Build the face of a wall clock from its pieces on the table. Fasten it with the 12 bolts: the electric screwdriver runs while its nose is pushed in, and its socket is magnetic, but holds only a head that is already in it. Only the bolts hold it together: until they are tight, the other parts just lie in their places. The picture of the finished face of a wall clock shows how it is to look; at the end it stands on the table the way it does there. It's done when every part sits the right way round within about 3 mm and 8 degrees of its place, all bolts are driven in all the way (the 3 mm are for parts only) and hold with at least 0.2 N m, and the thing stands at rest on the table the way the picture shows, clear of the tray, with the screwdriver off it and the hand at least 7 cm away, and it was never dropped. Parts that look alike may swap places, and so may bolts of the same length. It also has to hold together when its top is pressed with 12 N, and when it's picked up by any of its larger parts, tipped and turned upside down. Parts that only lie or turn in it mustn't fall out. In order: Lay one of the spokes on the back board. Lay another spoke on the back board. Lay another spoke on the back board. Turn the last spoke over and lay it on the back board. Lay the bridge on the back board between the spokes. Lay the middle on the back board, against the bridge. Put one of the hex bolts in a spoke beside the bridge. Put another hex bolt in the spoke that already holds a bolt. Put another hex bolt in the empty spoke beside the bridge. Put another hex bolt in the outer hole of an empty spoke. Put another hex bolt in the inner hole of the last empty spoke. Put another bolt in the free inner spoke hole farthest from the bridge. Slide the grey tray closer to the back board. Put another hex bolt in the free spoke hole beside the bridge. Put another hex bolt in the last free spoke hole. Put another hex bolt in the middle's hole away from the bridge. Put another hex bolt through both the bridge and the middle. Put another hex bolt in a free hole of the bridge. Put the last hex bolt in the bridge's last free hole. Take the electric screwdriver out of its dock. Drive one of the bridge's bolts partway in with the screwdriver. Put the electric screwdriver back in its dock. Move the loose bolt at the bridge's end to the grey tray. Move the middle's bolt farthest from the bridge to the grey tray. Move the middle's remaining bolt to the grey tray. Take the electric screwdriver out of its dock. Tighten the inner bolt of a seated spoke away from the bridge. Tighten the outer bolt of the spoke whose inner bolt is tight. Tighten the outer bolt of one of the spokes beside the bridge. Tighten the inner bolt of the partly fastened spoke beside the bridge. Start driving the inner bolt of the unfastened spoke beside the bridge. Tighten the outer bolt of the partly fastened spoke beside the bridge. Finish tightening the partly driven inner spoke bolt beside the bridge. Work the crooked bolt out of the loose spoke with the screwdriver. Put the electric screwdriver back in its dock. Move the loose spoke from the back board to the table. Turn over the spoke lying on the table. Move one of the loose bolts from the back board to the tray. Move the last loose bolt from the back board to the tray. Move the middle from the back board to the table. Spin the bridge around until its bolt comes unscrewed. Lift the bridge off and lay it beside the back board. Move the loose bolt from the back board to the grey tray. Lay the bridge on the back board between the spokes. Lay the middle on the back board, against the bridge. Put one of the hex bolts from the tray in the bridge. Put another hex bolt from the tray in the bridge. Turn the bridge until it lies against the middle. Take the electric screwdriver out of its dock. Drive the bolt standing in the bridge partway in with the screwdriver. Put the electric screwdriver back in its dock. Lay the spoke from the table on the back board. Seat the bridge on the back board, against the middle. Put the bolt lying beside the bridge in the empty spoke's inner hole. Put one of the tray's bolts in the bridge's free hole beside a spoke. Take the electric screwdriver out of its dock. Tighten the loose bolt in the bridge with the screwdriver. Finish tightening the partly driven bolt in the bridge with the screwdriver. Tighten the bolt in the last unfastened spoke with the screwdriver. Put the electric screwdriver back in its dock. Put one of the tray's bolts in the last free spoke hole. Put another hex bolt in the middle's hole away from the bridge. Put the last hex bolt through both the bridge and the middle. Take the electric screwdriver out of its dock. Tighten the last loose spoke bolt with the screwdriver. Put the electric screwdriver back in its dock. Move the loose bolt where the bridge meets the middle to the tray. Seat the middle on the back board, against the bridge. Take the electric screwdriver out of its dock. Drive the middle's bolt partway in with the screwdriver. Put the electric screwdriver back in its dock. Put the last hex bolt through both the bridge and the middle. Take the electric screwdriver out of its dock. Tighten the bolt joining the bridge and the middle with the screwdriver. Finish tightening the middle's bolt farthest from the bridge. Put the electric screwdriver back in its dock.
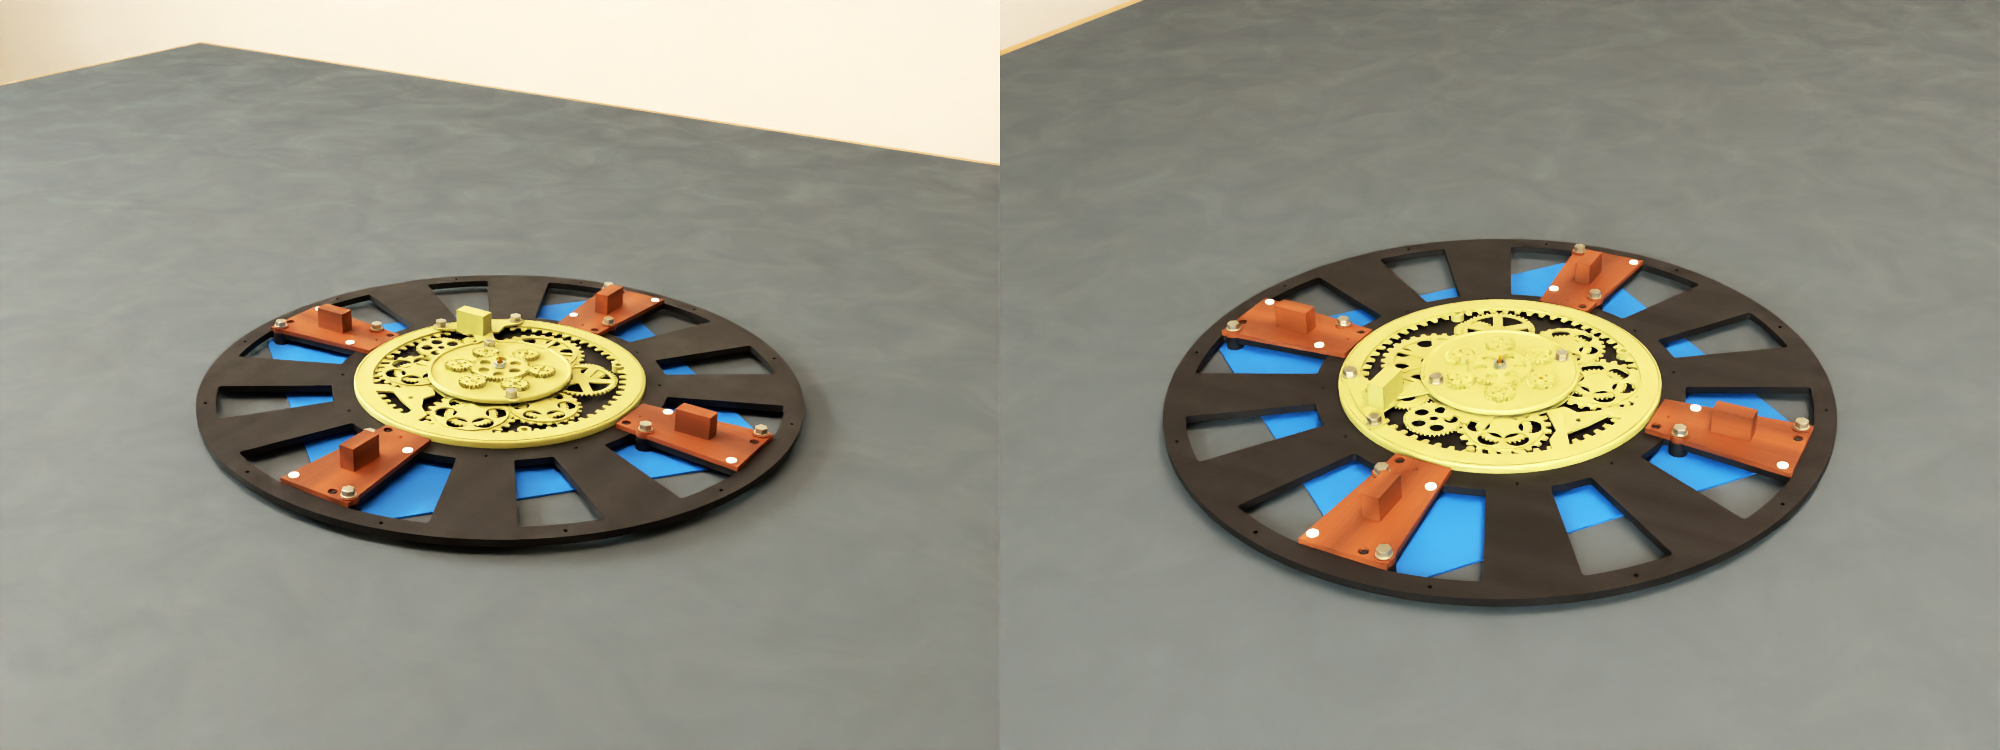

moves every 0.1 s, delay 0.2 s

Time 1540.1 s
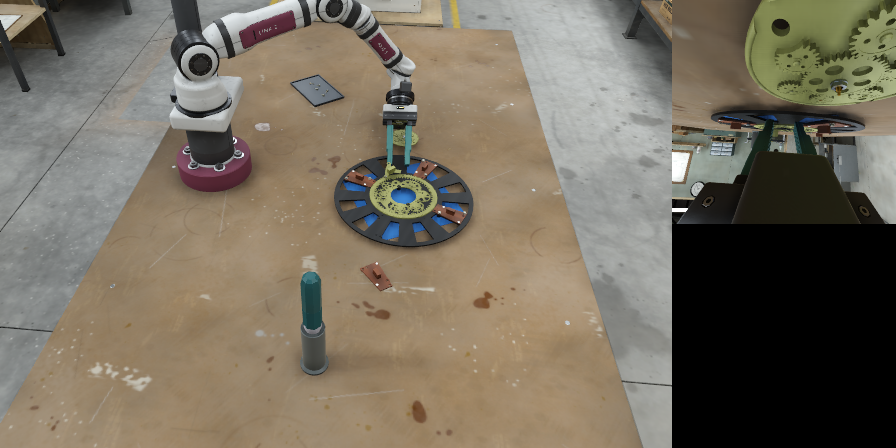C543 R540695509496554416600498494029

hold
hold
hold
hold
